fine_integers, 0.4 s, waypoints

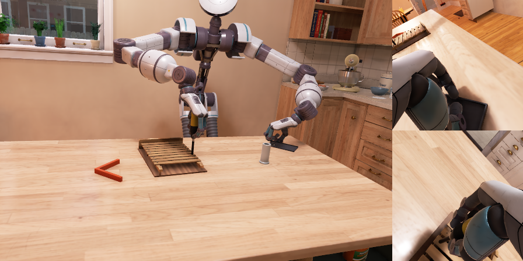R 809 -309 139, -9 -9 -99, 94 33 -11, 21, tips 22 39 152, 34 79 154, 9 81 154. L 623 216 14, -18 -8 -98, 11 99 -10, 0, tips 24 -43 133, 27 -74 135, 9 -54 93. Base. Camera 2050 -702 539, -91 30 -29, 29 96 8
80929,-30899,13926,-17994,-25395,1910,2078,2188,3889,15234,3360,7881,15371,862,8133,15371,62273,21556,1405,-1738,-29569,1360,29,2378,-4326,13304,2675,-7355,13516,861,-5434,9288,0,0,0

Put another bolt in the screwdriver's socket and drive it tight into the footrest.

80934,-30915,14127,-18008,-25302,1933,586,2436,6227,14424,3177,7182,15207,886,6916,14893,62273,21556,805,-1739,-29573,1363,86,2389,-4359,13306,2675,-7270,13529,859,-5442,9277,2,2,0
